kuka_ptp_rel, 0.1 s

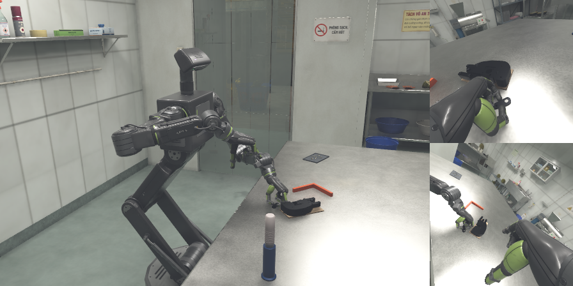R joints 88 92 -75 123 105 -53 -10, 403 -299 285, 16 13 -98, 75 63 21, 69, tips 15 -12 123, 15 101 125, 7 43 74, -10 40 66, -21 39 59. L joints 28 9 -51 92 18 -61 50, 469 -82 -4, -8 -40 -91, -98 20 0, 4, tips 18 -34 105, 18 -60 107, 6 -45 63, -10 -43 56, -22 -42 51. Torso joints 395. Base. Camera 762 -1513 749, -36 89 -30, 93 37 -2

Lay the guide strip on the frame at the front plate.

R: PTP_REL {A1 0.01, A2 -0.06, A3 0.01, A4 0.04, A5 -0.09, A6 -0.02, A7 0.13}
R: GRIP(69.8)
L: GRIP(0.0)
L: SET_thumb({thumb_x 0.0, thumb_y -1.4, thumb_z -1.0})
L: SET_index({index_x 0.1, index_y 1.9, index_z -0.8})
